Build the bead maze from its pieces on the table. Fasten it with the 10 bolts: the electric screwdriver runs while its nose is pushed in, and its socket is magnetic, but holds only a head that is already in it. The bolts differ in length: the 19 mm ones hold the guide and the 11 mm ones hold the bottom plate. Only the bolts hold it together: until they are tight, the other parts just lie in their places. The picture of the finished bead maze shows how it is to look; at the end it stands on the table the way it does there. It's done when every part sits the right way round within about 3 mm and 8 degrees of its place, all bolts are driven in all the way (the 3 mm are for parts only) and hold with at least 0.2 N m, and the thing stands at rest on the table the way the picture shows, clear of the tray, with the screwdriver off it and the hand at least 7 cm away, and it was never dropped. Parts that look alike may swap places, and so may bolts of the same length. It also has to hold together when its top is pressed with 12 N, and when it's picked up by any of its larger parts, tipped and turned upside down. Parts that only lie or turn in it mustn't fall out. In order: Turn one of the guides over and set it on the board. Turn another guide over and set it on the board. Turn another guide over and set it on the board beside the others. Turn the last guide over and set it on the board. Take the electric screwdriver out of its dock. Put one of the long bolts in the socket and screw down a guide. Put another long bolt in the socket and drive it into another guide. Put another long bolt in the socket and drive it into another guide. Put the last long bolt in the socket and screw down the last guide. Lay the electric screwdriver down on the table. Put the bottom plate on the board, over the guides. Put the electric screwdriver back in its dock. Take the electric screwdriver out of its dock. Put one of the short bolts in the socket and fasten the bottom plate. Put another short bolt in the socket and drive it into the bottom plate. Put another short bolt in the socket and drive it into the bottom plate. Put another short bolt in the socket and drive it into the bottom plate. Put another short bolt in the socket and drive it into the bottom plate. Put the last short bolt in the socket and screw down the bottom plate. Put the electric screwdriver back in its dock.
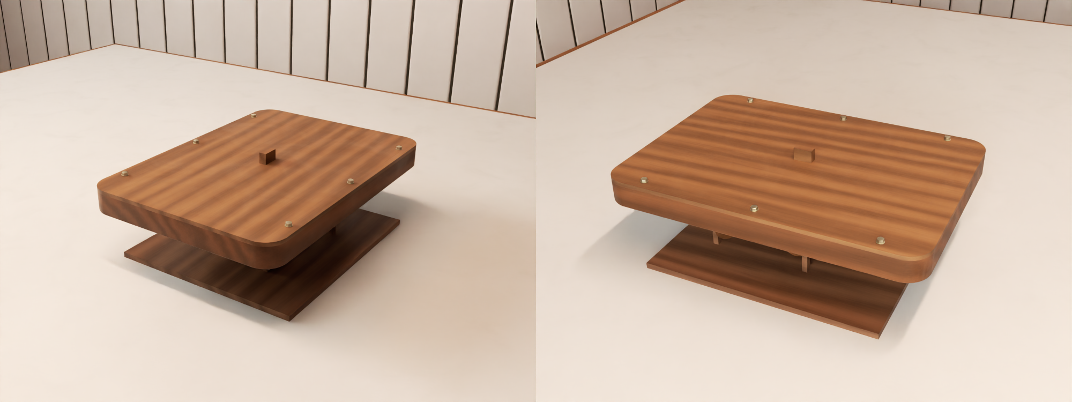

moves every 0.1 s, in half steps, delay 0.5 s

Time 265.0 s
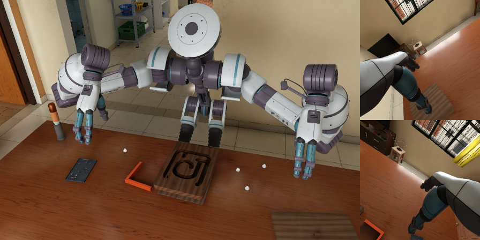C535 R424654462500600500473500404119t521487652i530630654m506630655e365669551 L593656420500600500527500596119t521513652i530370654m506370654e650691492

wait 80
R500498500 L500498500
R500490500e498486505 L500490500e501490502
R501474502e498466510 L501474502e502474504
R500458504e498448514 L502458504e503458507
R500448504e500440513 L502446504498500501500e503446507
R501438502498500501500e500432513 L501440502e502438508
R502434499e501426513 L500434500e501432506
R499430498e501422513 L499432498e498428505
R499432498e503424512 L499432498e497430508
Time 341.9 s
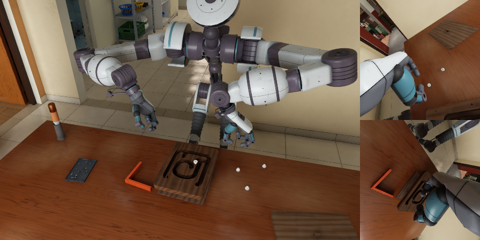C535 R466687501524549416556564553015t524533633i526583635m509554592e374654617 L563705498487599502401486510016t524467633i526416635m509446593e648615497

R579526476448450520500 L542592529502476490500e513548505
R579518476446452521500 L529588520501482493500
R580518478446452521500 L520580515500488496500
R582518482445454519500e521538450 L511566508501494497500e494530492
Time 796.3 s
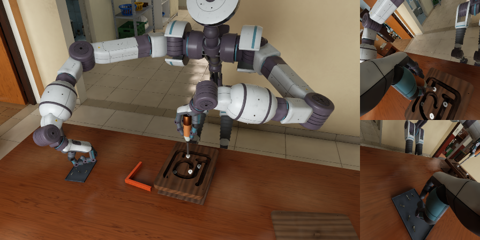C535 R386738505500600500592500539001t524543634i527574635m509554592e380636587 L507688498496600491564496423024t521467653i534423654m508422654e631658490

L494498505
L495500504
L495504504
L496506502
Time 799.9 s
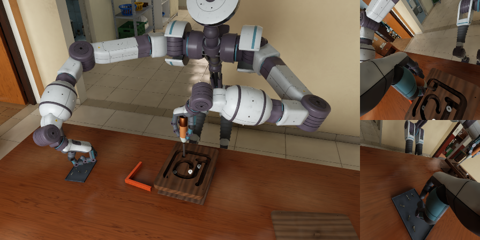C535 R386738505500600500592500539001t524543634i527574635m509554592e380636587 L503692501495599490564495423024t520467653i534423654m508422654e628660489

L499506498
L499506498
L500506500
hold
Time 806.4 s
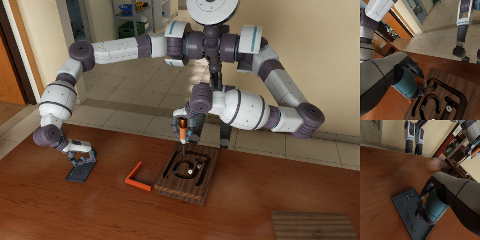C535 R386738505500600500592500539001t524543634i527574635m509554592e380636587 L503694500495599490564495423024t521467653i534423654m509422654e625670491

hold
hold
L498500501
L496500502
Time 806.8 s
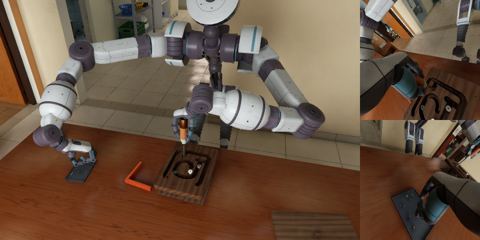C535 R386738505500600500592500539001t524543634i527574635m509554592e380636587 L503694500495599490564495423024t521467653i534423654m509422654e625670491

L499500503
hold
L504500503
hold
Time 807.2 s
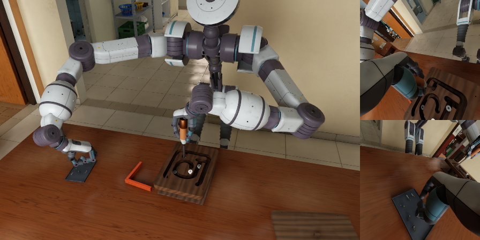C535 R386738505500600500592500539001t524543634i527574635m509554592e380636587 L503694500495599490564495423024t521467653i534423654m509422654e625670491

L503500501
L504500498
L503500496
L500500496
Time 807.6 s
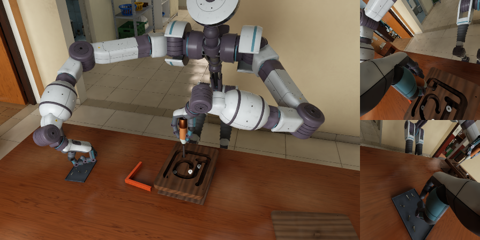C535 R386738505500600500592500539001t524543634i527574635m509554592e380636587 L503694500495599490564495423024t521467653i534423654m509422654e625670491

L496500495
L495500498
L496498500
L497500504
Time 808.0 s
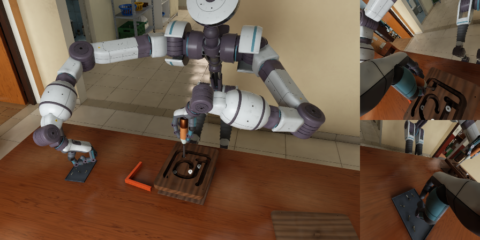C535 R386738505500600500592500539001t524543634i527574635m509554592e380636587 L504694501495599490564495423024t521467653i534423654m509422654e626670491

L500500504
L501500506
L504498503
L504500503
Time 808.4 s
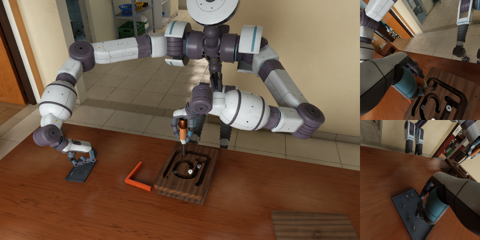C535 R386738505500600500592500539001t524543634i527574635m509554592e380636587 L503694500495599490564495423024t521467653i534423654m509422654e625670491

L504500503
hold
hold
hold
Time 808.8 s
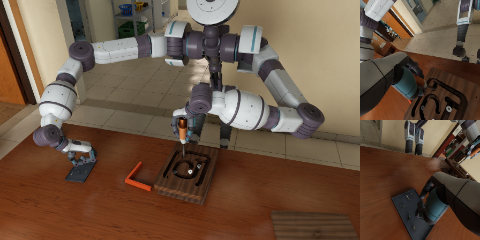C535 R386738505500600500592500539001t524543634i527574635m509554592e380636587 L503694501495599489564495423024t521467653i534423654m509422654e625670491

hold
hold
Le485542511
hold
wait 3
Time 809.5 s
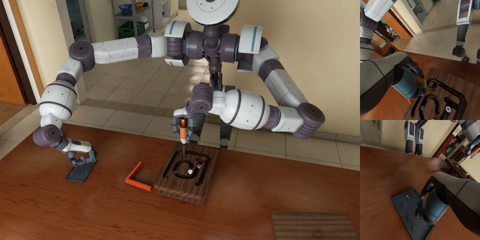C535 R386738505500600500592500539001t524543634i527574635m509554592e380636587 L503694501495599489564495423024t521467653i534423654m509422654e625670491

L500502500
L499504498
L498506496
hold
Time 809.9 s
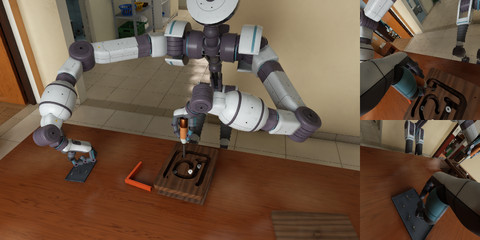C535 R386738505500600500592500539001t524543634i527574635m509554592e380636587 L503694501495599489564495423024t521467653i534423654m509422654e624675492

L499506498
L500508500
hold
hold
hold
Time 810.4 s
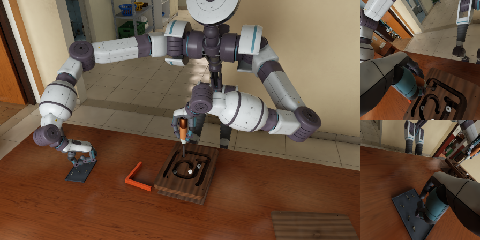C535 R386738505500600500592500539001t524543634i527574635m509554592e380636587 L503694501495599489564495423024t521467653i534423654m509422654e623675492

L501508497
hold
L500508500
L500508500500502500500
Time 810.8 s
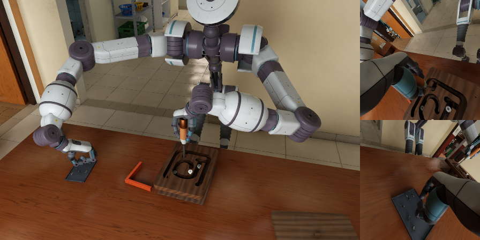C535 R386738505500600500592500539001t524543634i527574635m509554592e380636587 L503695501495599489564495423024t521467653i534423654m509422654e623676493

hold
hold
hold
L500508500
